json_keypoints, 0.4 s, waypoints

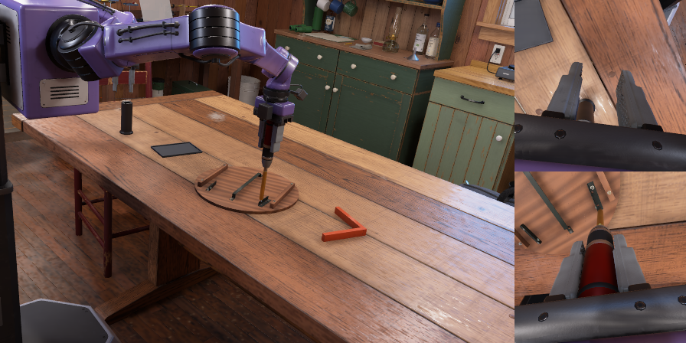R 505 -365 189, 0 0 -100, 16 -99 0, 31. L 396 251 185, -21 -35 -91, -86 52 0, 40. Base. Camera -372 -1288 639, 62 68 -38, 76 -63 12
{"right": {"points": [505.2, -365.5, 309.1, 500.8, -340.3, 189.1, 509.0, -390.6, 189.1]}, "left": {"points": [420.7, 293.2, 294.3, 369.9, 266.3, 184.8, 421.1, 235.5, 184.9]}, "base": [0.0, 0.0, 0.000]}

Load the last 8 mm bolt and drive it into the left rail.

{"right": {"points": [504.7, -365.1, 305.7, 503.2, -355.2, 185.7, 506.4, -375.0, 185.7]}, "left": {"points": [420.4, 293.7, 294.3, 369.5, 266.9, 184.8, 420.7, 236.1, 184.9]}}
